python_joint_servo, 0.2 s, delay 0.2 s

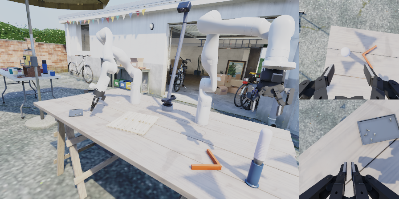R joints -14 46 -46 111 -102 -50 59, 556 -288 78, 32 -23 -92, -65 -76 -4, 10. L joints -4 32 71 89 -50 75 -106, 460 672 296, 34 5 -94, 14 -99 0, 71. Camera 1170 656 466, -78 -57 -27, -60 80 6
right.servo_j([-0.249, 0.797, -0.799, 1.938, -1.784, -0.878, 1.027])
right.gripper.move(0.010)
left.servo_j([-0.072, 0.557, 1.246, 1.560, -0.870, 1.306, -1.846])
left.gripper.move(0.071)

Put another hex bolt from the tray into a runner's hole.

right.servo_j([-0.512, 0.837, -0.902, 1.839, -1.986, -0.849, 1.437])
left.servo_j([-0.071, 0.557, 1.247, 1.560, -0.869, 1.306, -1.848])
